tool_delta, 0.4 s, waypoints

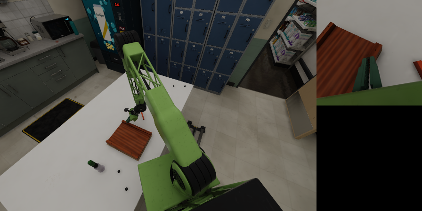R -291 905 561, -62 76 -20, -29 1 96, 6. Base. Head -19 50. Camera 964, 0 77 64, 100 0 0

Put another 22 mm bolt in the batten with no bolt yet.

R499500503500500500494 B500500500 E501500
